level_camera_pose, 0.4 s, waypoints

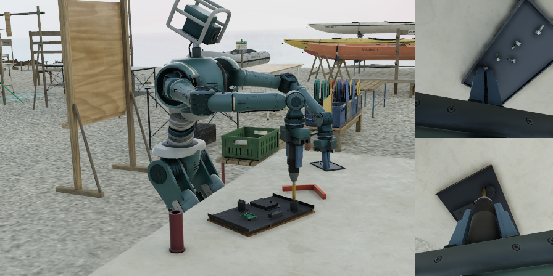R 278 442 1702, 0 100 0, 45 0 -89, 36. L 508 604 2249, 4 100 -5, 77 0 64, 2. Base. Camera 1379, -1 20 98, 100 3 0
R570611675500600500545500411036 L627651812504600495577500564002 B500500500

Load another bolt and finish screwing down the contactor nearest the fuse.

R570612675500600500545500411000 L627651812505600495577500564000
